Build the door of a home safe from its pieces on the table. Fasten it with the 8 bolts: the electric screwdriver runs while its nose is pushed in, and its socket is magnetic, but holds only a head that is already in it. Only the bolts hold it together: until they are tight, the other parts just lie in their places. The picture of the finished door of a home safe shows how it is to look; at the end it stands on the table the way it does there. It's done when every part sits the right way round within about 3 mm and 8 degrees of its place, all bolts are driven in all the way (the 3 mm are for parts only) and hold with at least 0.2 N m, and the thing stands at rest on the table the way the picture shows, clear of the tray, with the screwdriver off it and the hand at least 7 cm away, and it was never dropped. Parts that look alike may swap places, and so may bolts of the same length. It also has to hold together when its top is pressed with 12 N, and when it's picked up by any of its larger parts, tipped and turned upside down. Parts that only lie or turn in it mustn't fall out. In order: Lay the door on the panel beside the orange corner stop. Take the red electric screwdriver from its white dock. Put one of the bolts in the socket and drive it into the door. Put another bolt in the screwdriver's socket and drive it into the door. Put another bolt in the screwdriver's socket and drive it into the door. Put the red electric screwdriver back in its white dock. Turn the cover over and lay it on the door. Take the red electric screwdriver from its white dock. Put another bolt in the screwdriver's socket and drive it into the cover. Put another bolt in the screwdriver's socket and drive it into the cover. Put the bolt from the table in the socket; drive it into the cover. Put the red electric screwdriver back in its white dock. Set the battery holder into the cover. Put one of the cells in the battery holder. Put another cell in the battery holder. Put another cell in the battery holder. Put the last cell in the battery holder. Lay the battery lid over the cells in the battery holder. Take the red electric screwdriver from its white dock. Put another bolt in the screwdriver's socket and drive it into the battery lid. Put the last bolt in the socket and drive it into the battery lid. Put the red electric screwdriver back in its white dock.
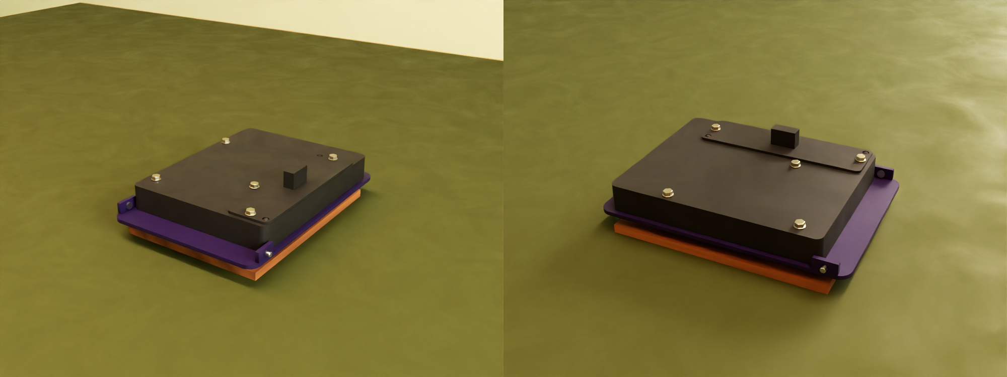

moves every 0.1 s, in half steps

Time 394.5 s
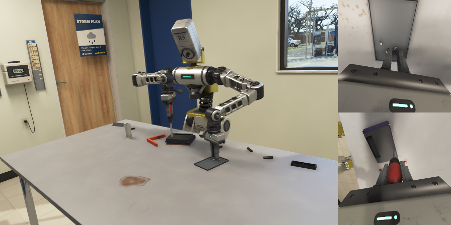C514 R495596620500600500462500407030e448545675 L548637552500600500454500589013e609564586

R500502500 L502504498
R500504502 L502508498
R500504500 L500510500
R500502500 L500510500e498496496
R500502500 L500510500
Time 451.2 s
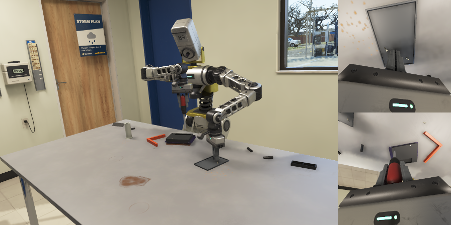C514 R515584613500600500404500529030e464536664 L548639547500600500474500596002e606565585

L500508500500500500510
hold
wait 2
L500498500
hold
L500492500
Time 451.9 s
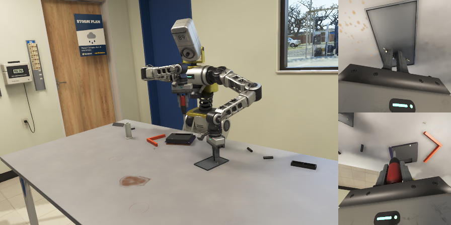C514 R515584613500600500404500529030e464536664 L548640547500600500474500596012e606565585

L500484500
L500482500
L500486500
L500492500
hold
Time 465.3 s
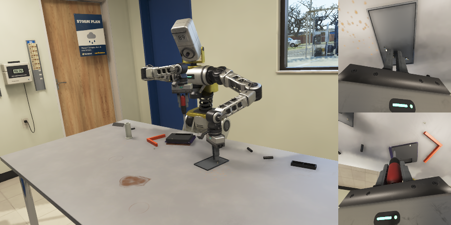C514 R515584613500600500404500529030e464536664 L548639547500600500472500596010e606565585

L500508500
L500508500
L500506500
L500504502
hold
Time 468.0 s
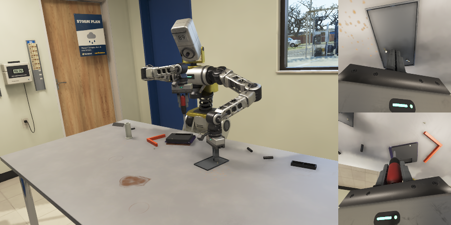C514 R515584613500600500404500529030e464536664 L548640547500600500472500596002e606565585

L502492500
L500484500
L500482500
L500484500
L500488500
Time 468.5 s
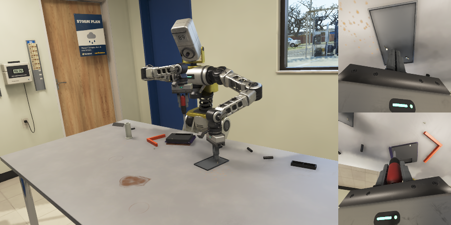C514 R515584613500600500404500529030e464536664 L548637547500600500472500596002e607564585

L500492500
hold
hold
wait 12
R498498500
R490496498498500498500 L496494504502496500500
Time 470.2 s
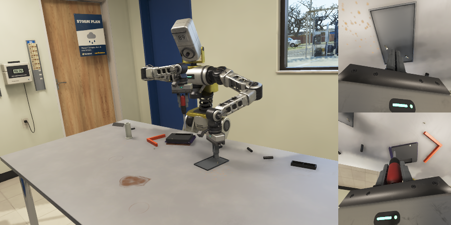C514 R515584613500600500404500529030e464536664 L548636547500600500472500596002e607564585

R476494497496500494500 L490488508504490502500
R456492496491498488500 L479482517508478506500e496490498
R438490493487500485500 L467480528512466509500
R419486490483500479500 L452480538517452511500
R407484488481500477500 L442484547521442513500
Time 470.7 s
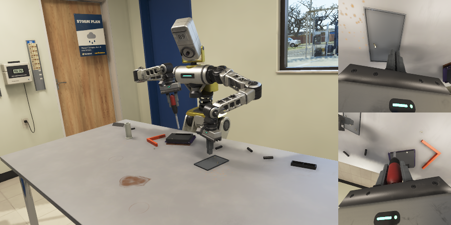C514 R499581611514598489405517527030e451538672 L539631554491599509445487582002e605563585

R399482489481500475500 L436484549525438513500
R401482489481500477500 L434482551529436513500
R407484488481500477500 L434482551530434509500
R417488488481500479500 L432482553532434506500
R443496491487500487500 L432484553536436506500
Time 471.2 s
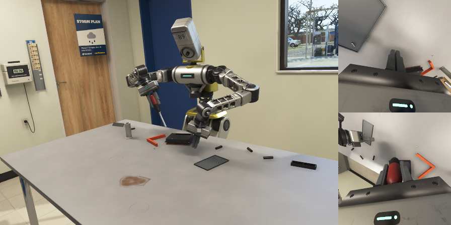C514 R475577608534590472411540522030e436547688 L522627567472593525411466531002e602566584

R470502493494500492500 L434482551538438504500e486508497
R484502493496500496500e494504508 L436482551540440502500
R486504495496500496500 L434480551542442500500e482512497
R490502494496500496500 L434480553546442496500
R496504494 L436480551548444494500
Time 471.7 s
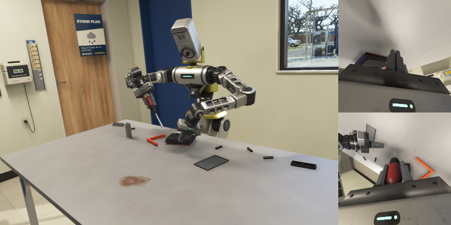C514 R471578606537587469413545521030e434548691 L506622580457582538410465473002e597569583

R498510496500500498500 L436484551550448494500
R502508496500500498500 L436482547550450494500
R504508498 L444484543546456494500
R502506498 L454484536540464494500
R502506498 L467488526528474495500
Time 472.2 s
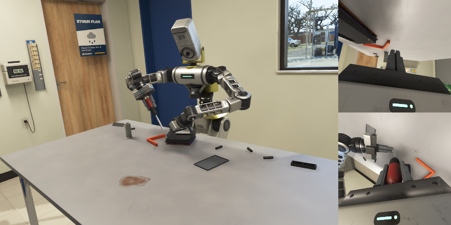C514 R471581605538587469413546520030e435550691 L489618592442565549432494427002e591574584

R502504498 L479492515518484495500
R502504498 L490498508510492498500
R502502498
hold
hold
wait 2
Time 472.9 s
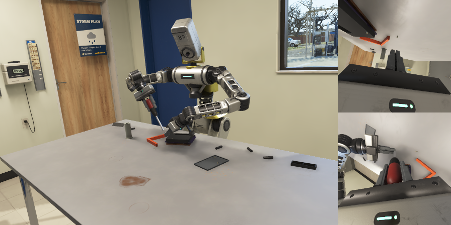C514 R472582605538587469413546521030e435551690 L487617594440563549436499423002e590575584

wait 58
R502502502
R506508504
R508512504
R508512500
R504508498 L500498500
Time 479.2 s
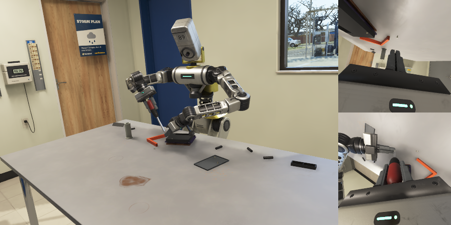C514 R473584605538587469413546521030e435552691 L487617594440563549436499423002e590575584

R502506498
R502504498
hold
R502502498494490502500
R502502500484470511500
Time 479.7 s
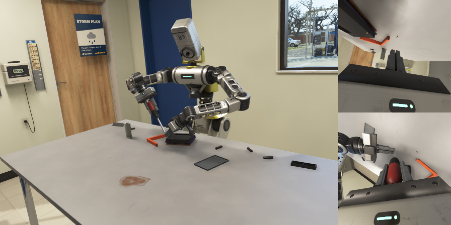C514 R474585605539587469413545517030e435553690 L487617593440563549436500423002e590575584

R500500500479456517500
R500498500479450517500
R500498498479450517500
R500500500479452517500
R500498500479452517500
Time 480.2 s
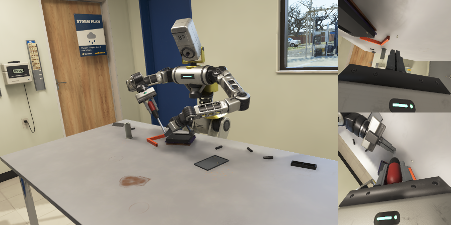C514 R474586605539587469409530470030e436554690 L487617593440563549436499423002e590575584

R498500500479452517500
R500500500477450519500e498498502
R500500502477450519500
R500496500479452519500
R500496500479452517500
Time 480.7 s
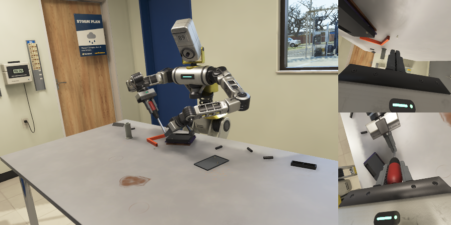C514 R474586605539587469429506429030e436555690 L487617594440563549436499423001e590576584

R500498500479452517500
R500500500477450517500
R500500500483462513500
R502500498492482506500
hold
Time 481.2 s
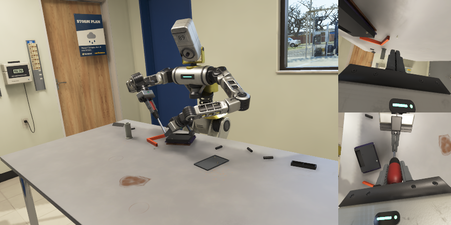C514 R474586605539587468458486410030e436556690 L487617593440563549436499423001e590576584

hold
hold
hold
R500500500
hold
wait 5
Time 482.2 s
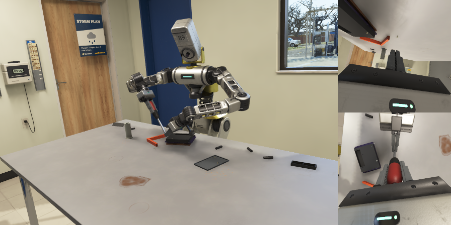C514 R474586604539587469459486410030e436556690 L487617593440563549436500423001e590576584

hold
hold
hold
hold
hold
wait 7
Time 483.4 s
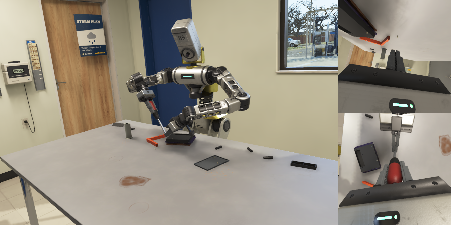C514 R474586604539587469459486410030e436556690 L487617593440563549436500423001e590576584

hold
R500498500498498500500
hold
hold
hold
hold
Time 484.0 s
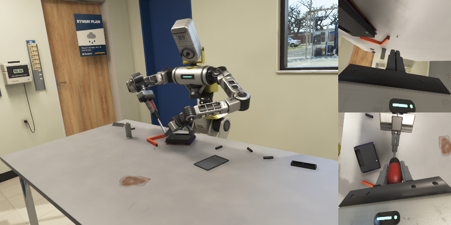C514 R474586604539587469459486410030e436556690 L487617593440563549436499423001e590576584

hold
hold
hold
hold
hold
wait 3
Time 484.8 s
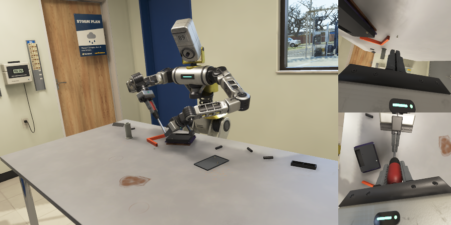C514 R474586604539587469459486410030e436556690 L487617593440563549436500423002e590576584

L500502500500500500515
L500502500500500500508
hold
R498496502
R498492504 L500498500
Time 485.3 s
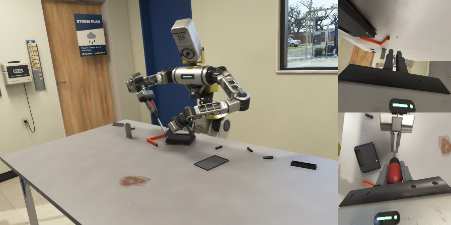C514 R474586605539587468459485410030e436556690 L487617593440563549436500423010e590576584

R502486506502500502500 L506496498
R510484510504500506500 L512494491498500500500
R531486513508500510500e505472488 L525494479496500496500
R551492514513500515500 L538494466492500490504
R575498515517500521500 L558496451485500483500
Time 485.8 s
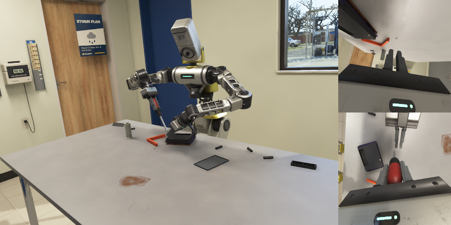C514 R478583607534590472460487409030e437551687 L491616590441565548436499423010e593573584

R593508516519500525500 L571500441481500477503
R601512515521500525500 L581500430475500469500
R599514515521500525500 L587504426470500465500
R591516516521500525500 L589502424470500463500e520460495
R585518514519500521500 L589502424470500461505
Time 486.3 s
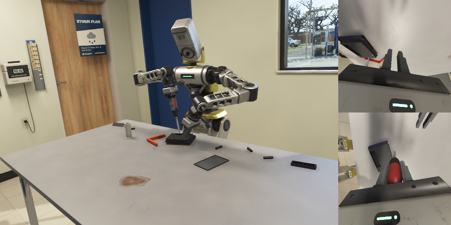C514 R504586612510599492462496408030e453543670 L514616571464589529436499423015e600563583

R567522511513500515500 L588500422468500461500
R544528508509500512500 L589502424468500463500
R522532505 L579500432472500467500
R510530504502500502500e510508496 L565500443477500473500
R502524502 L546500458483500479500e504490500
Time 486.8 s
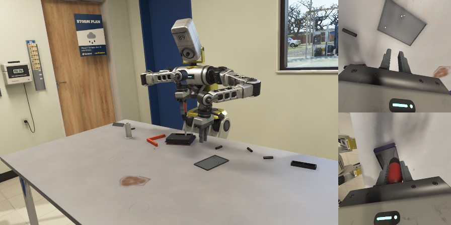C514 R515594614500600500462500407030e463544664 L535616553493600505436499423020e604559583

R500512500 L533500474489500486500
R500504500 L515496487494500494500
hold
hold
hold
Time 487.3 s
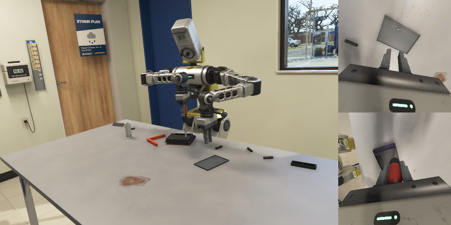C514 R515596614500600500462500407030e463544664 L540616549500600500436499423020e604557583

hold
L500500500
hold
hold
hold
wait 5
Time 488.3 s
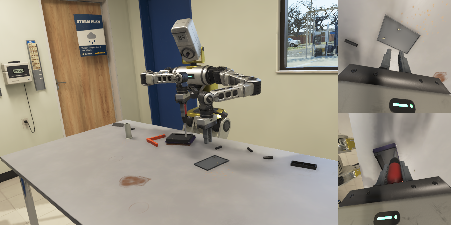C514 R515596614500600500462500407030e463544664 L540616549499600500436499423020e604557583

hold
hold
hold
hold
hold
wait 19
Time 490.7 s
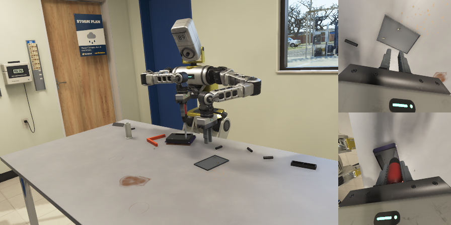C514 R515596614500600500462500407030e463544664 L540616549499600500436499423020e604557583

hold
hold
hold
hold
hold
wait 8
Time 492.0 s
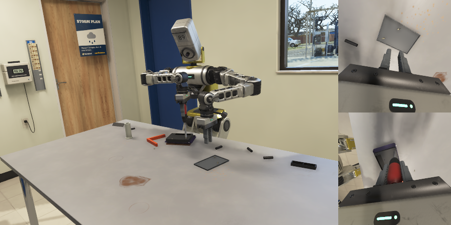C514 R515596614500600500462500407030e463544664 L540616549499600500436499423020e604557583

hold
hold
hold
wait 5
R498502500
R498504500
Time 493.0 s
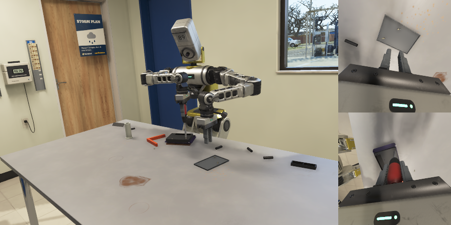C514 R515597614500600500462500407030e463544664 L540616549499600500436499423020e604557583

R500504500
R500502500
hold
R500500500
hold
R502500500
hold
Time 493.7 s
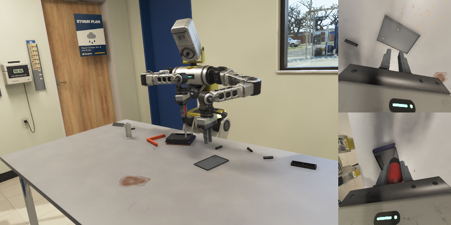C514 R515597613500600500462500407030e463544664 L540616549499600500436499423020e604557583

hold
R500498498
R500500498
hold
R500502500
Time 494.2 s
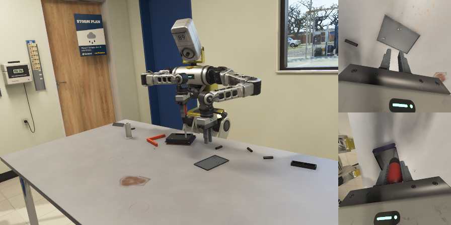C514 R515598613500600500462500407030e464544664 L540616549499600500436499423020e604557583

R500502500
R500502500
hold
hold
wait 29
R500502500
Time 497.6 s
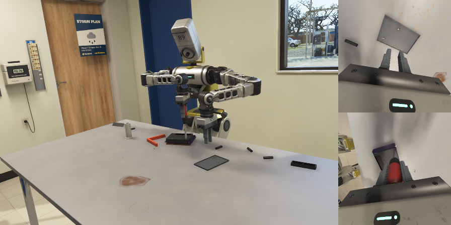C514 R515598613500600500462500407030e464545664 L540616549499600500436499423020e604557583

R500504500
R500506500
R500508500
R500512500
R500512500
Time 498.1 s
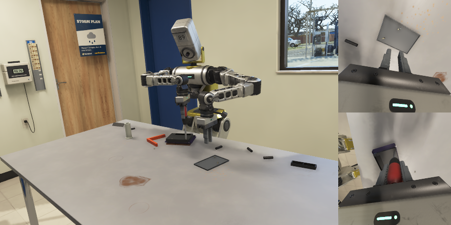C514 R515599613500600500462500407030e464545664 L540616549499600500436499423020e604557583

hold
hold
R500508500
hold
R500508500
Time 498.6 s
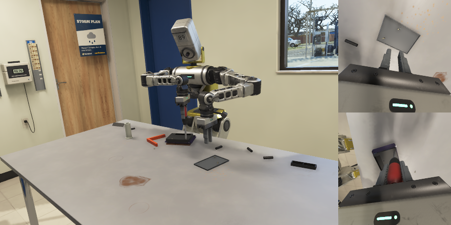C514 R515600614500600500462500407030e463546664 L540616549499600500436499423020e604557583

hold
R500508500
hold
R500508500
hold
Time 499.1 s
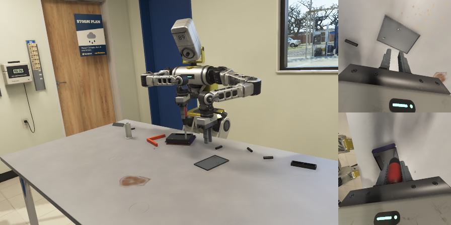C514 R515600614500600500462500407030e463546664 L540616549499600500436499423020e604557583

hold
R500508500
hold
hold
R500510500
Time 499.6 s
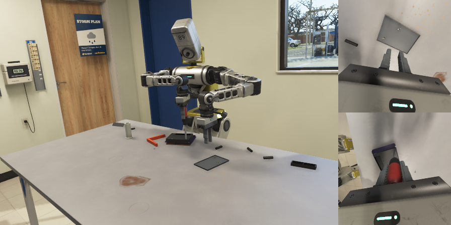C514 R515600614500600500462500407030e463546664 L540616549499600500436499423020e604557583

hold
hold
hold
hold
hold
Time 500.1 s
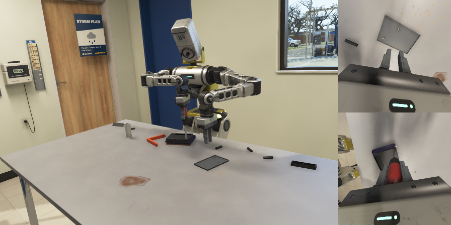C514 R515600614500600500462500407030e463546664 L540616549499600500436499423020e604557583

hold
hold
hold
R500508498
hold
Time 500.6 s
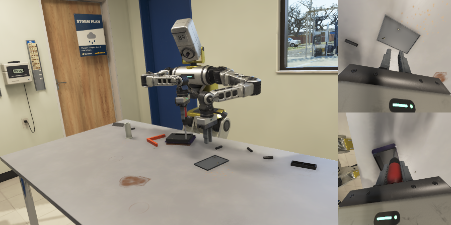C514 R515600613500600500462500407030e464546664 L540616549499600500436499423020e604557583

hold
R500508500
hold
R500508500
hold
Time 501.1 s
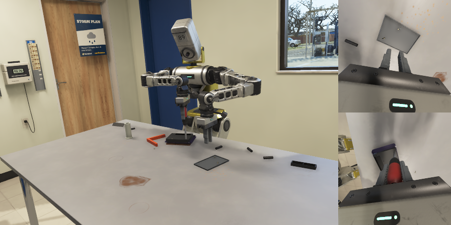C514 R515600613500600500463500407030e464546664 L540616549499600500436499423020e604557583

R500508500
hold
hold
hold
R500504500
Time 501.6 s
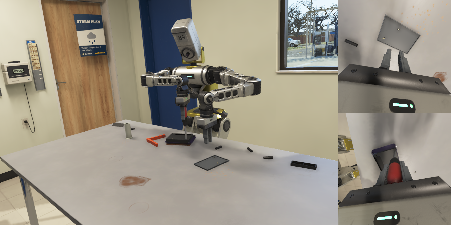C514 R515601613500600500462500407030e463546664 L540616549499600500436499423020e604557583

R500498500
R500496500500498500500
R500498500500494500500
R500496500500494500500
R500492500
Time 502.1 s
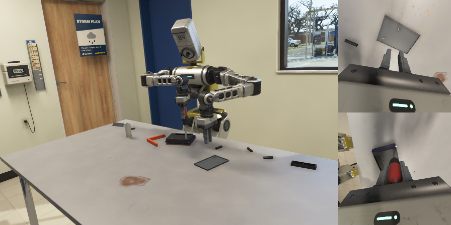C514 R515600613500600500465500406030e463546664 L540616549499600500436499423020e604557583

R500490500
R500488500
hold
hold
R500498500
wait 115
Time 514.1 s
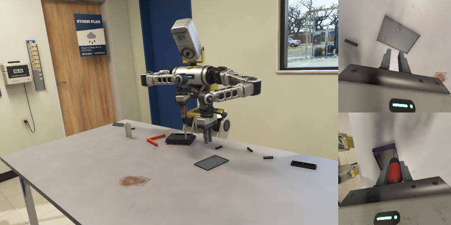C514 R515598613500600500465500406030e464545664 L540616549499600500436499423020e604557583

R500494500 L496500502
R500484500 L488502509
R494474502 L475504521500498500500
R484464507498504498500 L458508534
R467460514498510494500 L442510545500498500503
